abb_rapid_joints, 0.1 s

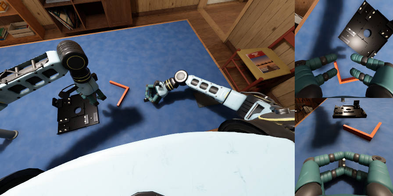R joints 21 46 -50 95 106 -54 7, 396 -72 787, -4 85 -53, 100 5 0, 0, tips 19 -5 109, 19 6 109, -19 5 108, -19 -4 108. L joints 72 46 -79 116 81 -105 -70, 380 175 911, -14 16 -98, 76 65 0, 25, tips 19 21 109, 19 -21 109, -19 -22 109, -19 21 109. Torso joints 690. Base. Camera 114 -14 1369, 43 -10 -90, -22 -97 0
T_ROB_R: MoveAbsJ [20.7,46.3,-49.8,95.2,106.4,-53.7,6.7], vmax, fine, tool0;
T_ROB_R: g_MoveTo 0.0;
T_ROB_R: Set_thumb [18.6,-5.3,109.3];
T_ROB_R: Set_index [18.6,6.3,109.4];
T_ROB_R: Set_middle [-18.6,4.7,107.7];
T_ROB_R: Set_ring [-18.6,-4.2,107.7];
T_ROB_L: MoveAbsJ [71.5,45.8,-79.3,116.1,81.4,-104.5,-69.8], vmax, fine, tool0;
T_ROB_L: g_MoveTo 25.4;
T_ROB_L: Set_thumb [18.5,20.7,109.3];
T_ROB_L: Set_index [18.6,-20.9,109.2];
T_ROB_L: Set_middle [-18.6,-21.5,108.8];
T_ROB_L: Set_ring [-18.6,21.2,109.0];
Set_torso [690.4];
Set_base [0.0,0.0,0.0];

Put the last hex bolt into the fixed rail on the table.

T_ROB_R: MoveAbsJ [20.7,46.0,-50.0,94.9,106.2,-53.6,6.6], vmax, fine, tool0;
T_ROB_R: Set_thumb [18.6,-2.6,107.6];
T_ROB_R: Set_index [18.6,2.0,106.6];
T_ROB_R: Set_middle [-18.6,3.7,106.6];
T_ROB_R: Set_ring [-18.6,-3.1,106.7];
T_ROB_L: g_MoveTo 25.1;
T_ROB_L: Set_thumb [18.6,20.8,109.3];
T_ROB_L: Set_index [18.6,-20.7,109.3];
T_ROB_L: Set_middle [-18.6,-21.4,109.1];
T_ROB_L: Set_ring [-18.6,21.0,109.1];
Set_base [-0.1,0.0,0.0];
